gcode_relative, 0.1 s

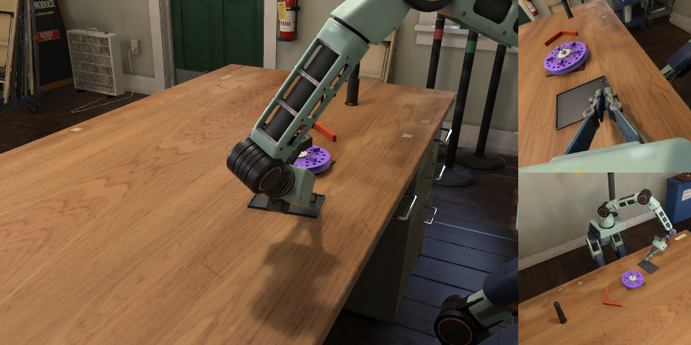R 471 112 37, 0 -81 -59, -100 0 0, 6. Base. Camera 156 946 509, 41 -81 -42, -89 -46 1

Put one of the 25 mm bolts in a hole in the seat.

G91 G1 X4.3 Y-8.4 Z10.5 A3.6 B-0.7 C-1.0 S5.7
